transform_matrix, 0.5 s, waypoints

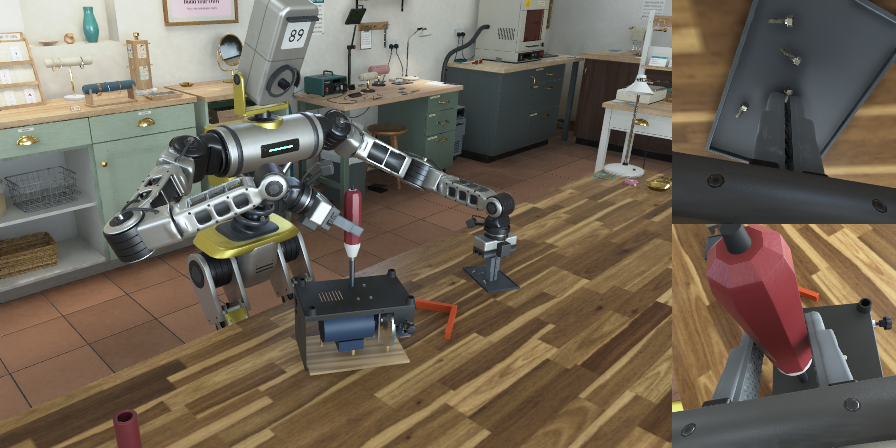R 439 -60 1051, 31 77 -56, 93 -37 1, 33. L 470 446 775, 0 0 -100, 26 96 0, 2. Base. Camera 1279 -859 1531, -69 62 -38, 67 75 0
right matrix: 0.200 0.930 0.309 0.439 0.526 -0.368 0.767 -0.060 0.827 0.009 -0.563 1.051; gripper: 0.033
left matrix: -0.965 0.263 0.001 0.470 0.263 0.965 0.001 0.446 -0.001 0.001 -1.000 0.775; gripper: 0.002
base: 0.000 0.000 0.000

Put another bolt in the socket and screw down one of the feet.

right matrix: 0.203 0.930 0.307 0.440 0.529 -0.368 0.764 -0.059 0.824 0.008 -0.567 1.046; gripper: 0.024
left matrix: -0.997 0.079 -0.020 0.474 0.080 0.989 -0.123 0.418 0.010 -0.124 -0.992 0.814; gripper: 0.004
